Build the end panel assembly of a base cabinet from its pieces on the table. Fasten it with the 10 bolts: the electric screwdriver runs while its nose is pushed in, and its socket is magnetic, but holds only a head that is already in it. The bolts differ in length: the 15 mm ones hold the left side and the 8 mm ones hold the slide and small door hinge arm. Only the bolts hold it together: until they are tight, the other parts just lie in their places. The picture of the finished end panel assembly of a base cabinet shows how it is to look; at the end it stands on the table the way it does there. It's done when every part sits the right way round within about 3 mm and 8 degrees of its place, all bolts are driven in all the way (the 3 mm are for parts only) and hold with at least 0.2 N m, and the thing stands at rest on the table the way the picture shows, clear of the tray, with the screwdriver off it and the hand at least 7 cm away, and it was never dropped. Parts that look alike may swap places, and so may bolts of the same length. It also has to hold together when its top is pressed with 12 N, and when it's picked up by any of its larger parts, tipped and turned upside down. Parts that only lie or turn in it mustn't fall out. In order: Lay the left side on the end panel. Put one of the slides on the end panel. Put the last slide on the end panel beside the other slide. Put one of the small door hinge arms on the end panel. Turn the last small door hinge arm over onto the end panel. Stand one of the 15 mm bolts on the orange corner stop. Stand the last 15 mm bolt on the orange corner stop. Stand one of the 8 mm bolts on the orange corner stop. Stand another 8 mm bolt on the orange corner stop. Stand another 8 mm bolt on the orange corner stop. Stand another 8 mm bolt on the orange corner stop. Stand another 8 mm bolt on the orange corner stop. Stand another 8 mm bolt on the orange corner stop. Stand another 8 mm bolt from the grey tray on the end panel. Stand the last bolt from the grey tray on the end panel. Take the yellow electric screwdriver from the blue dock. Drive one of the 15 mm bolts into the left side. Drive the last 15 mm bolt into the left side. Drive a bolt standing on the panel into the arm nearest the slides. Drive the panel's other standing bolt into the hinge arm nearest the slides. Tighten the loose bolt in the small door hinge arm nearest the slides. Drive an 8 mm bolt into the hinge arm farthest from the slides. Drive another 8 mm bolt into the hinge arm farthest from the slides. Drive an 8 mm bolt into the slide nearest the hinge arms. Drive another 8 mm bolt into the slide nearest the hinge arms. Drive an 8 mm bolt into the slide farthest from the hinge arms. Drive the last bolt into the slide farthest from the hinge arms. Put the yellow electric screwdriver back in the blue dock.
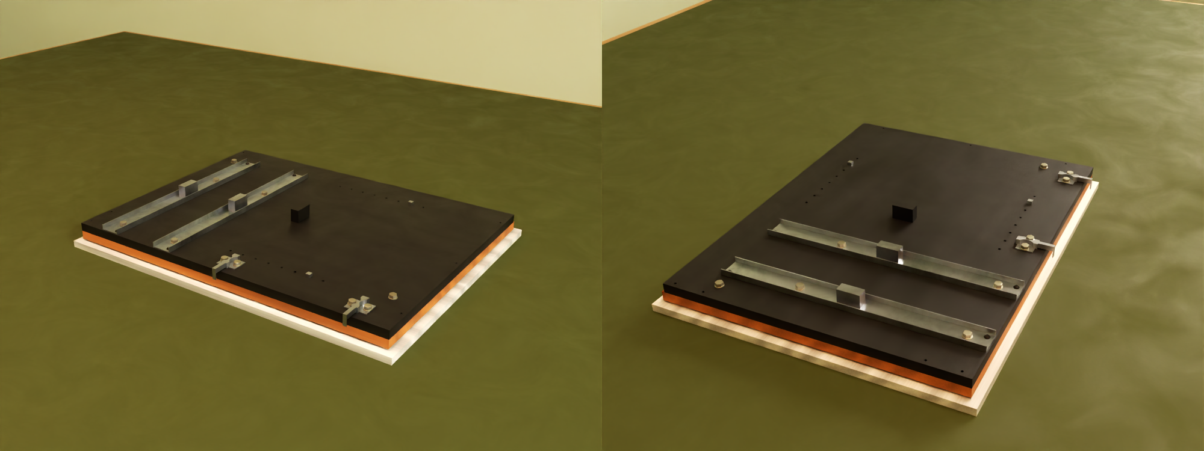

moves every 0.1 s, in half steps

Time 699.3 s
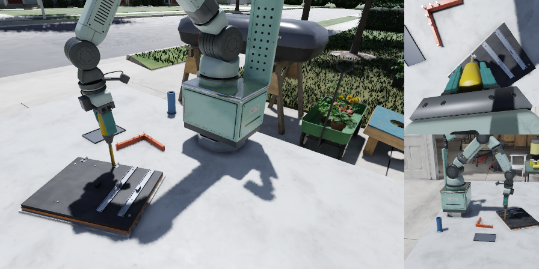C528 R430592421511599510568500426039e465470443

hold
hold
hold
R500506500
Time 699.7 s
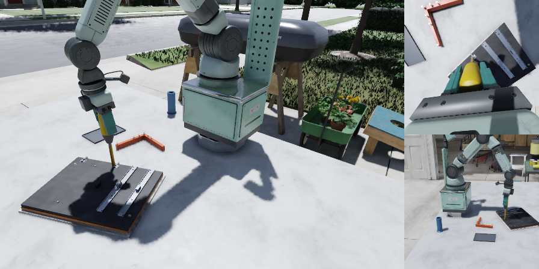C528 R430592421511599509567500426040e465470443

hold
hold
hold
hold
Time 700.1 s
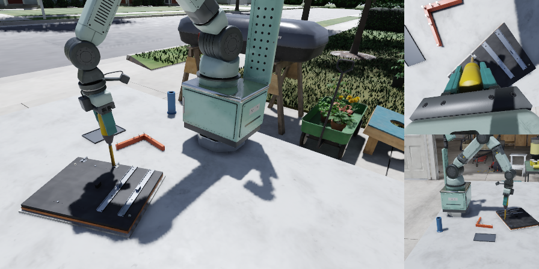C528 R430592421511599510567500426040e465470443

hold
hold
hold
hold
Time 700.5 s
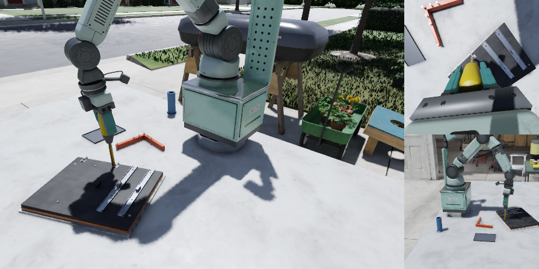C528 R430592421511599510567500426040e465470443

hold
hold
hold
hold
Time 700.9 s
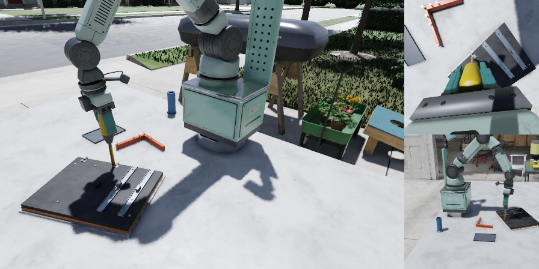C528 R430592421511599510567500426040e465470443

hold
hold
hold
R500502502
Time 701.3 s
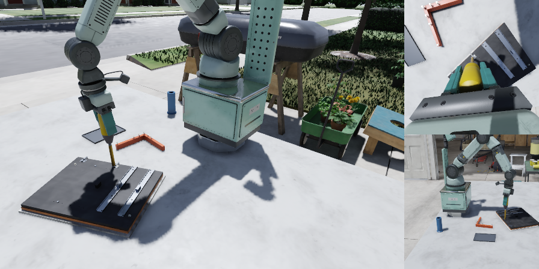C528 R430592421511599510567500426040e465470443

R500500502
R500498500
R500494500
R504490498
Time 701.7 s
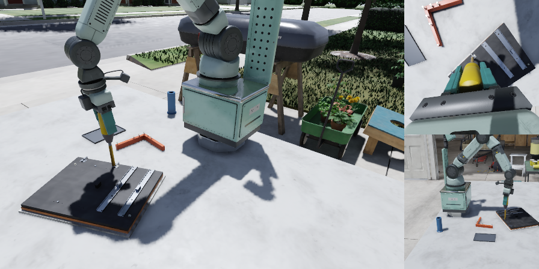C528 R430592421511599509567500426040e466469443

R506484498
R510482496
R512488499
R512492499
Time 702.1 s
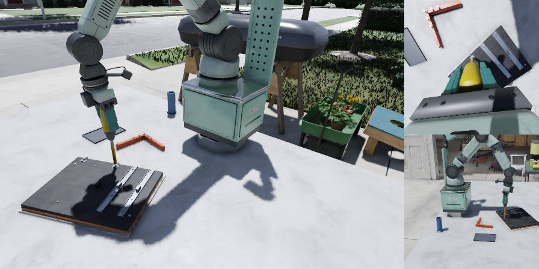C528 R432589421511599510567500426040e468467444

R510496498
hold
hold
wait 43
R500500500
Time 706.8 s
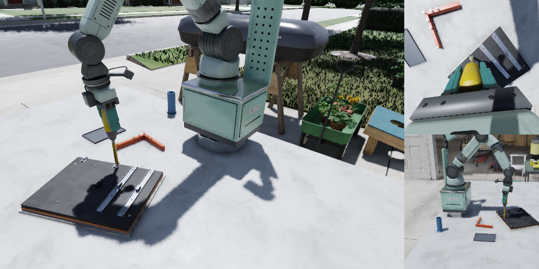C528 R433589421511599510567500426040e469467444

R500504500
R500504498
hold
hold
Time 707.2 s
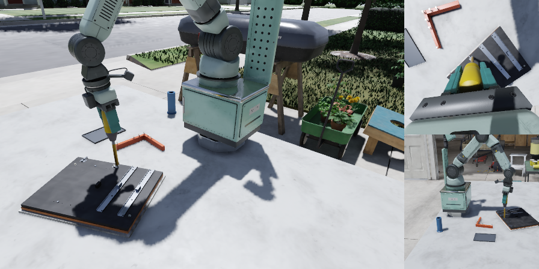C528 R433590420511599510567500426040e468467444

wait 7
R500500500
R500502500
R500504500
R500504500
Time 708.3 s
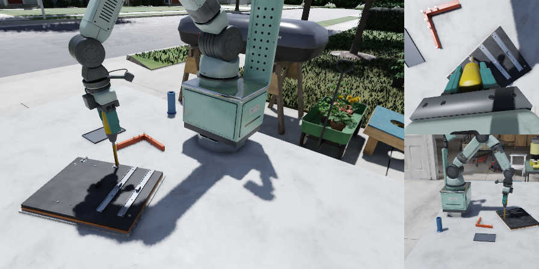C528 R433591420511599510567500426040e468468443

R500506500
R500506500
R500508500
R500510500
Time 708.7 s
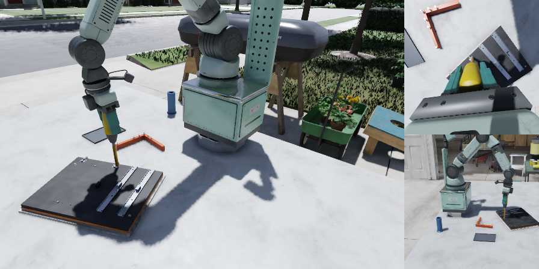C528 R433591420511599510567500426040e468468443

R500510500
hold
R500508500
hold
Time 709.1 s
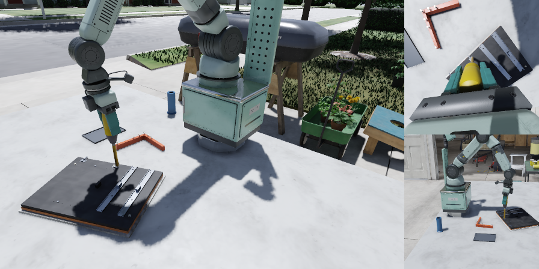C528 R433592420511599510567500426040e467469443

hold
hold
hold
hold
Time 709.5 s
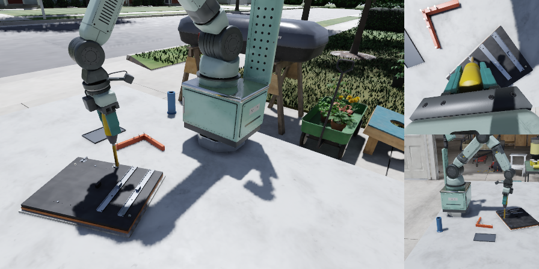C528 R433592420511599510567500426040e467469443

hold
hold
hold
R500508500
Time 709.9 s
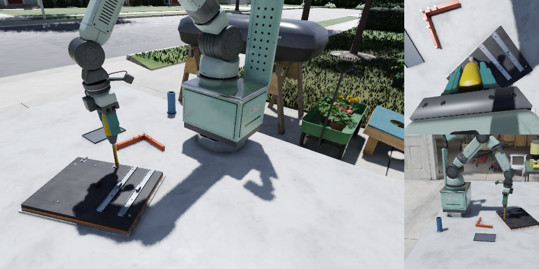C528 R433592420511599510567500426040e467469443

hold
hold
hold
hold
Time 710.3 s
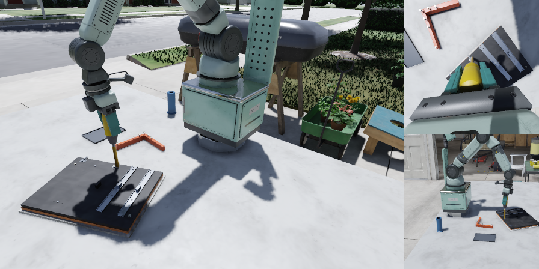C528 R433592420511599510568500426039e467469443

hold
hold
R500506500
hold
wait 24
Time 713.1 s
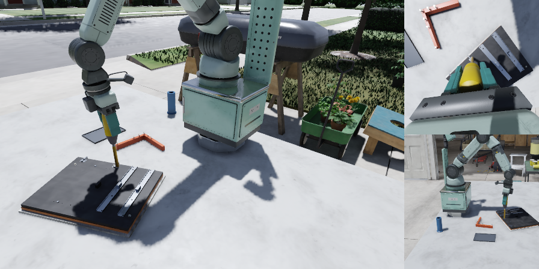C528 R433592420511599510567500426039e467469443

hold
hold
hold
hold
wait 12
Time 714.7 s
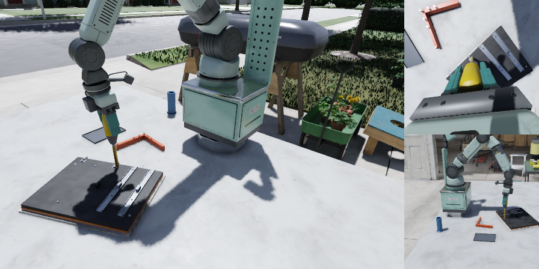C528 R433592420511599510567500426039e467469443

hold
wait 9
R500504500
R500502502
R500496502
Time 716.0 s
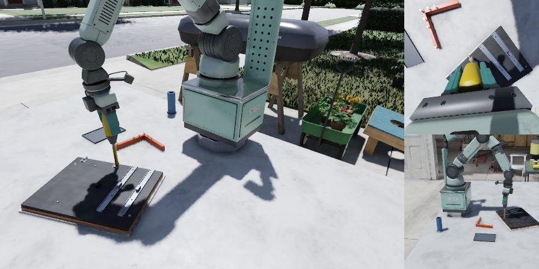C528 R433592420511599510567500426039e467469443

R502490502
R500482500
R498468506
R491464518500502500500
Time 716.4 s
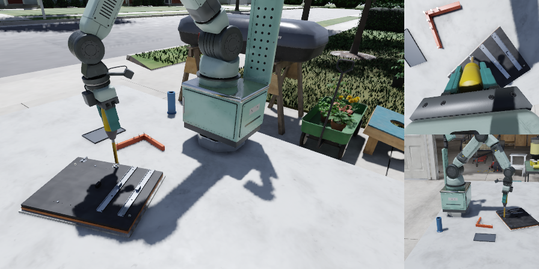C528 R433587421511599510567500426039e469467444

R486466535500504500500
R480470553500506500500
R475476571500506500500
R470490585500506500500
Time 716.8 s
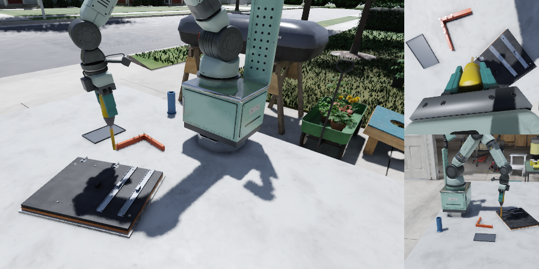C528 R428582434511599509564500423039e470462452

R468500591500506500500
R470506587500506500500
R475510575502506500500
R479512557502504500500
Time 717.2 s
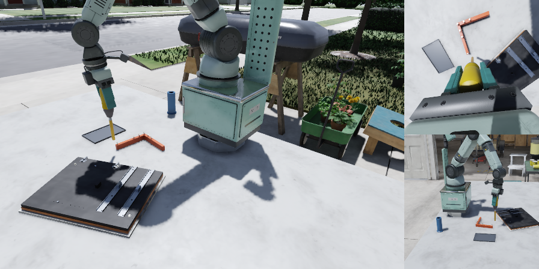C528 R422584452512599509561500421039e466462460

R486512537500504500500
R493508520
R498504508
hold
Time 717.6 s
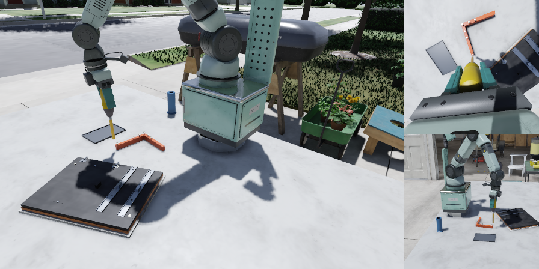C528 R421586455512599508560500420039e463463462

hold
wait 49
R506506502500498500500
R512516505500496500500
R514518505500496500500
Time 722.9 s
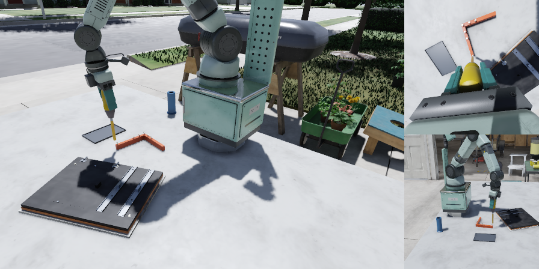C528 R422588456511599508561500421039e463464461

R508510502
hold
hold
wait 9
R500500500
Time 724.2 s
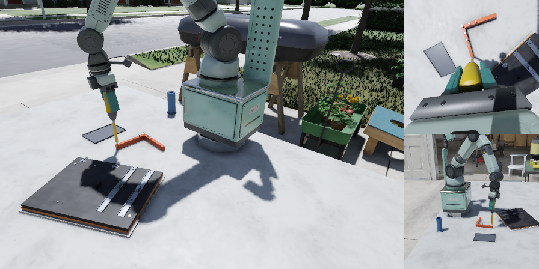C528 R423589456511599508561500421039e462464461

hold
R500500500
R500500500
R500500500
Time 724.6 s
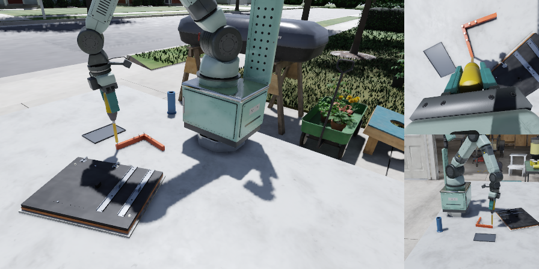C528 R423590456511599508561500421039e462465461

R500500500
R500500500
R500500500
R500500500
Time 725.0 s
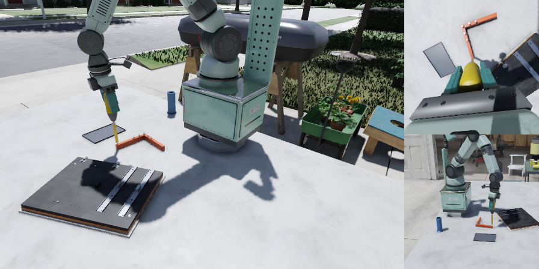C528 R423590456511599508561500421039e462465461

R500500500
R500500500
R500498500
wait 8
R500496500
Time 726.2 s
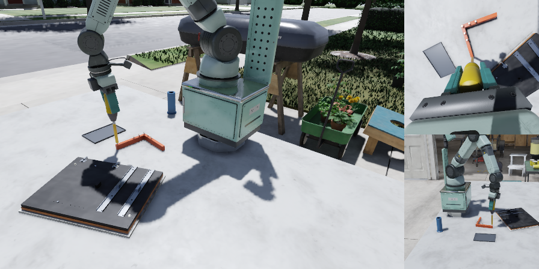C528 R423591456511599508561500421039e462465461

R500494500
R500490500
R500486502
R498480500
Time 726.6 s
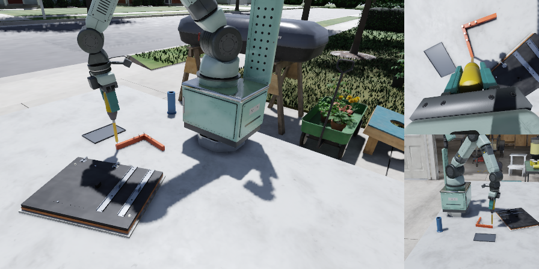C528 R423589456511599508561500421039e463464461

R496472494
R487468479
R476468465
R464474444
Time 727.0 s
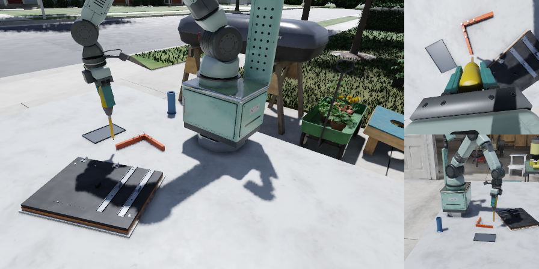C528 R420583452511599509561500421039e465462461

R457484428
R451494420
R451504422
R457512434
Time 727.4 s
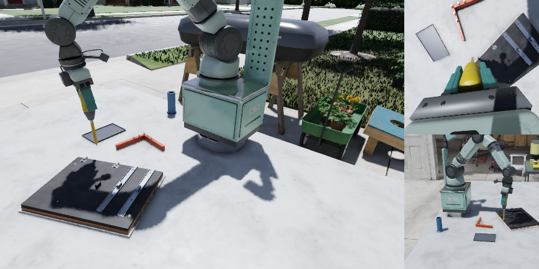C528 R410581436512599509561500421039e460469453

R464516446
R475518467
R487520483
R494516496
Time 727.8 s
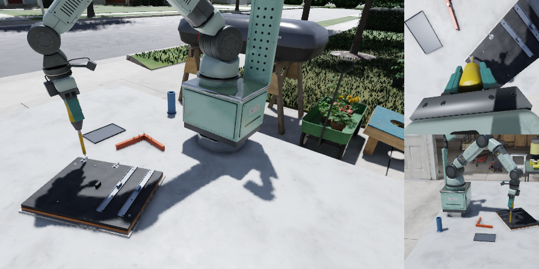C528 R405586428512599509561500421039e456475448

R498510498
R500504500
R500502500
hold
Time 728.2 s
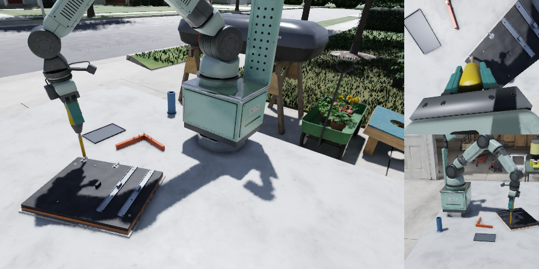C528 R405588428511599509561500421039e455476448

hold
hold
hold
hold
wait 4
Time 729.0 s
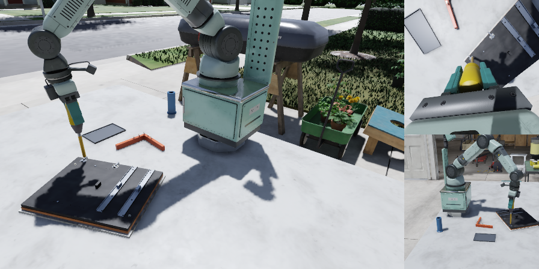C528 R405588428511599509561500421039e455476448

hold
hold
hold
hold
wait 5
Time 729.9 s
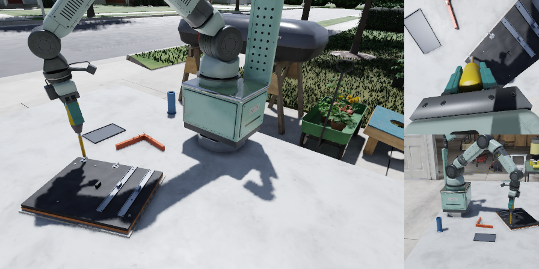C528 R405588428511599509561500421039e455476448

hold
hold
hold
hold
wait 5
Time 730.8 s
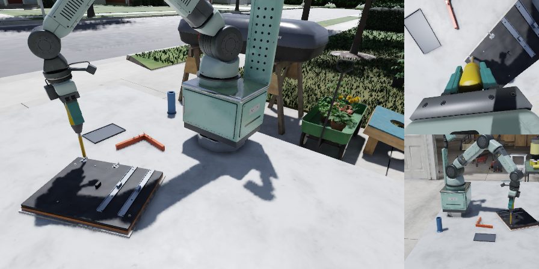C528 R405588428511599509561500421039e455476448

hold
hold
hold
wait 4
R500502500
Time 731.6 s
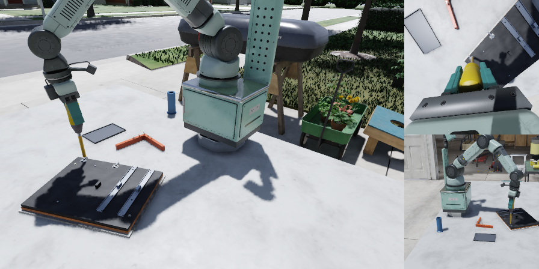C528 R405588428511599509561500421039e455476448

R498506500
R498508498
hold
hold
